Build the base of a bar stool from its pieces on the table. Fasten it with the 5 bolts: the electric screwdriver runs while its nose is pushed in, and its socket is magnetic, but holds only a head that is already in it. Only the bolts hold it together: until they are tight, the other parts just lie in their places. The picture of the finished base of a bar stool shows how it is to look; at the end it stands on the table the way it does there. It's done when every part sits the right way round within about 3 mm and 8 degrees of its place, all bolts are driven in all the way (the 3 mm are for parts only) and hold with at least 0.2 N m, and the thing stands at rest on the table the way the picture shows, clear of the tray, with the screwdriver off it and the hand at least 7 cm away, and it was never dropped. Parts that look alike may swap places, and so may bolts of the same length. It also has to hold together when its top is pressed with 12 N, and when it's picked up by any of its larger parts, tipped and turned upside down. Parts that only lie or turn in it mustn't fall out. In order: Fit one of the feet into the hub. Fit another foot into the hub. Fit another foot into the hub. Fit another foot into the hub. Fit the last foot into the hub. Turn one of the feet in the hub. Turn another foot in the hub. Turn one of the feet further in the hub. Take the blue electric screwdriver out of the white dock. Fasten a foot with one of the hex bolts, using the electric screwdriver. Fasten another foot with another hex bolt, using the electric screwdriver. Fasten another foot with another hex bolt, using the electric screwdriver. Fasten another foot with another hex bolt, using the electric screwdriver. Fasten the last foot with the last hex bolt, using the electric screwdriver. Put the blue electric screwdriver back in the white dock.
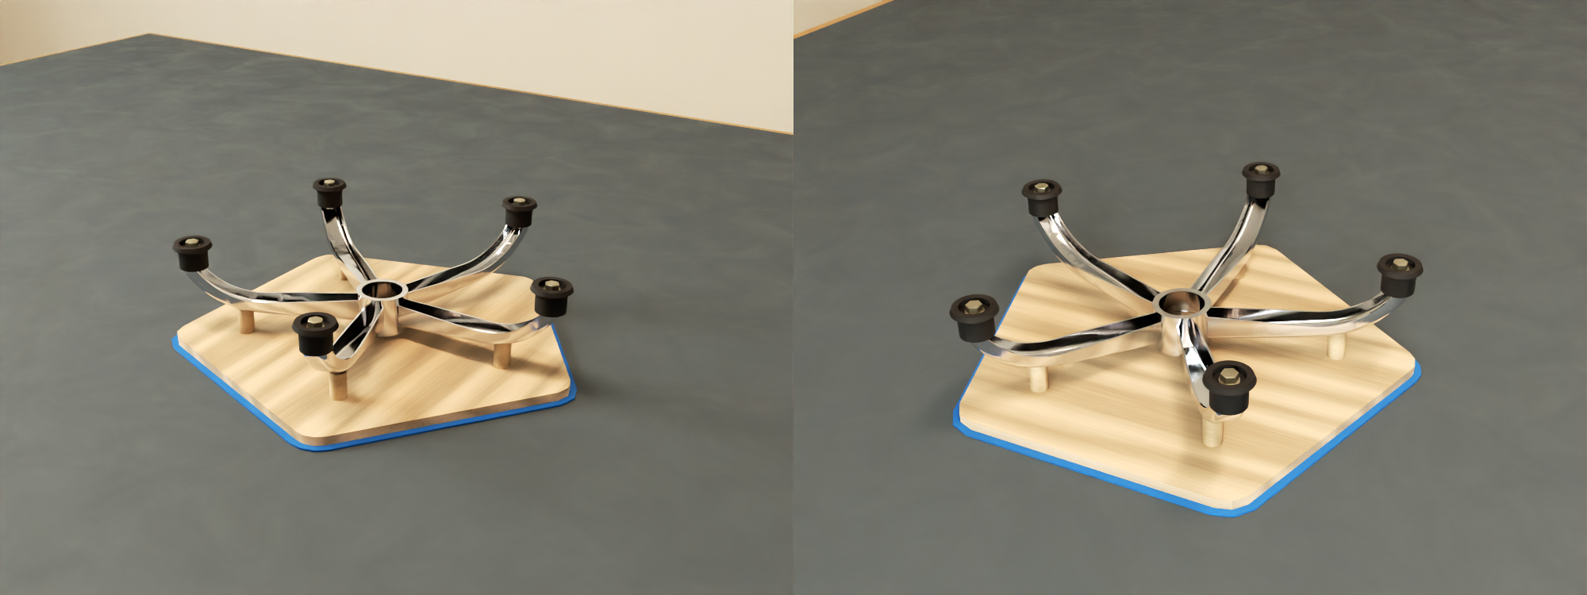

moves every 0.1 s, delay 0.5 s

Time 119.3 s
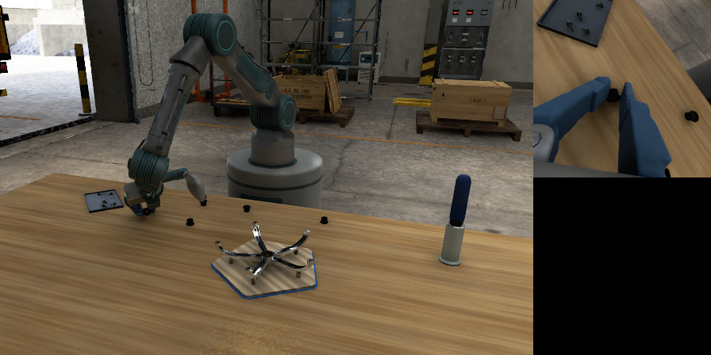C520 R420623525477570567590489542020e467505534

R545491476492501493500
R545495476492501493500
R544500476492501493500
R545505476492501493500
R544508476492501493500
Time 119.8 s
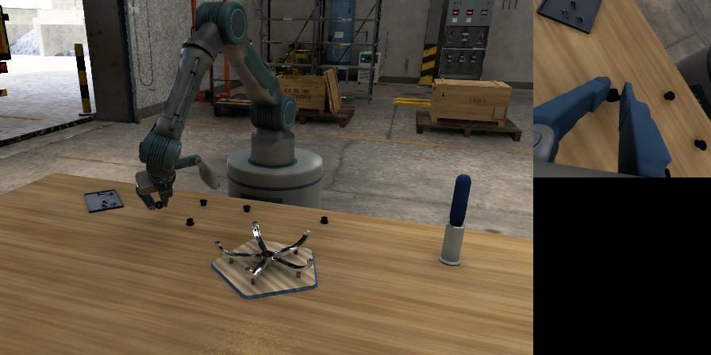C520 R433615518481576562589487543020e474498537

R538509479493501494500
R529509484494501495500
R519509490496501496500
R510507495497501497500
R504503498
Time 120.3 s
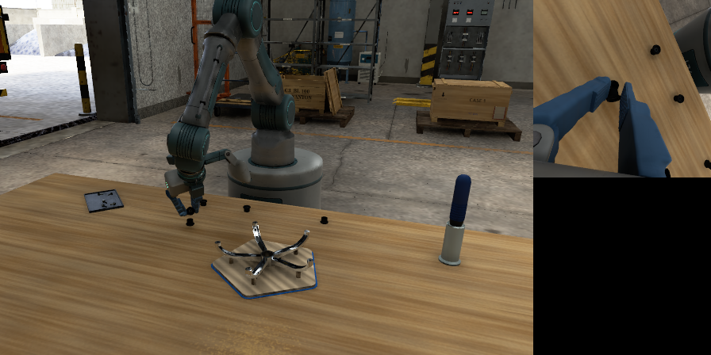C520 R457615505491586551588483544020e484493537

R501500500
hold
hold
hold
hold
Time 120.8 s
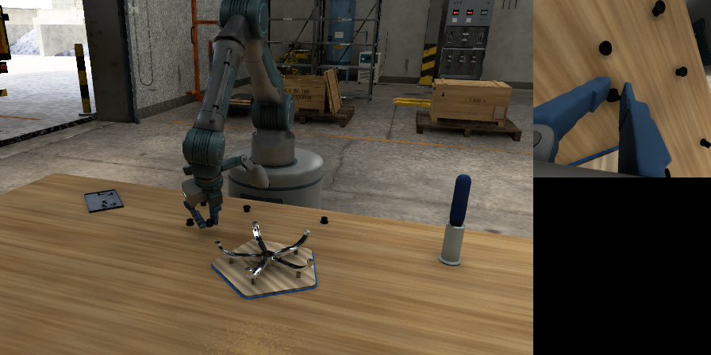C520 R468620498498590544587480545020e488494534

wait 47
R502498500
R505495499499500499500
R509491497497500498500
R516488493494500495500
R525485489491500493500
R532481485489501491500
R538479482487501489500
R542482481486501488500
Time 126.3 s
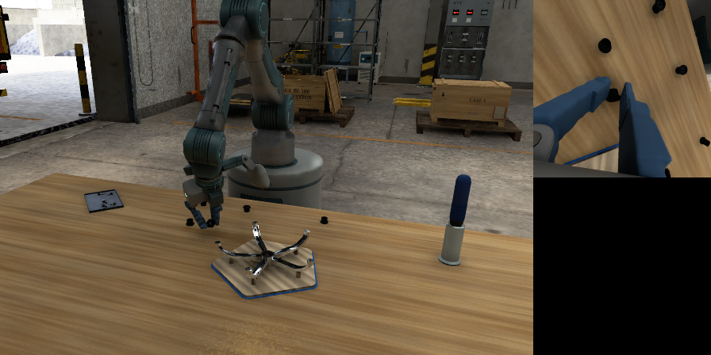C520 R469619498499590543587480545020e489494535

R544486481486502488500
R542488480486502487500
R541489479485501487500
R541490478485501488500
R542492478486501488500
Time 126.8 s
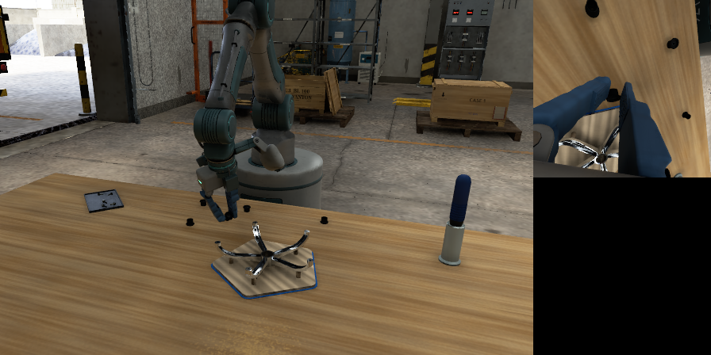C520 R483611491511595528585476548020e493486542

R542495478486501487500
R540498480486502488500
R535499484488502490500
R527500489490501492500
R517502493493500494500
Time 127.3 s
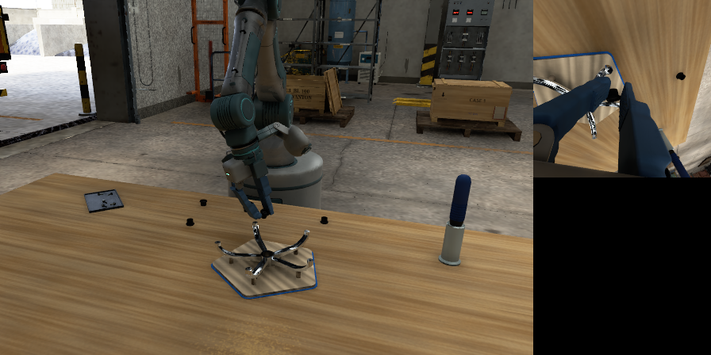C520 R506605479532595502580472553020e499481548

R510503496496500496500
hold
hold
hold
R500499501
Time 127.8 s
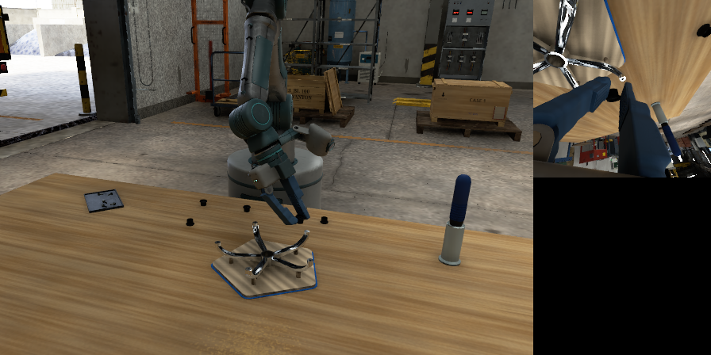C520 R526604469548586482575470558020e502481548

hold
hold
hold
hold
hold
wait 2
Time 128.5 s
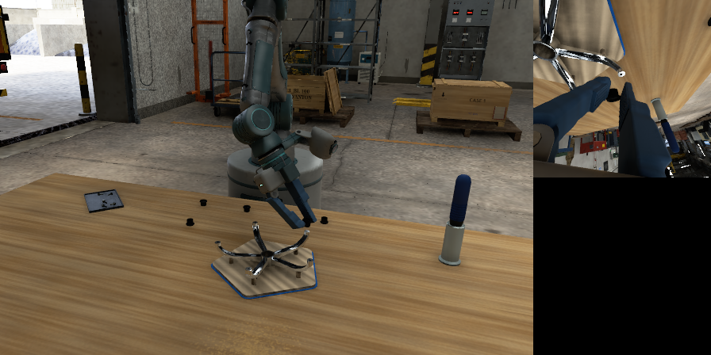C520 R529606468551583479574469559020e502482546

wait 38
R500500502
R500501504499500499500
R501503507498500498500
R503505511497499497500
R503507511497499497500
R502507509498500497500
R500506506499500498500
R500504504499499499500
R500502502
hold
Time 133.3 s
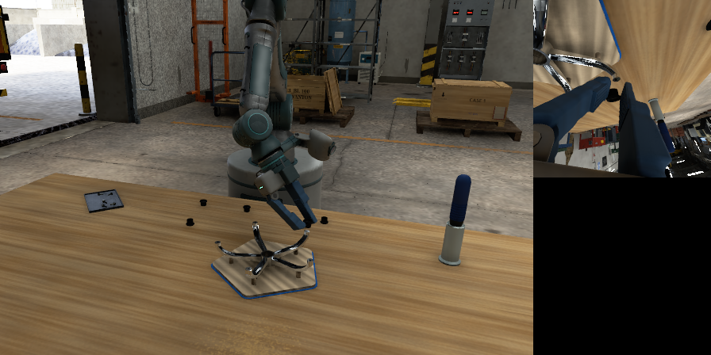C520 R529608471554581477573469561020e502482546

hold
hold
hold
hold
hold
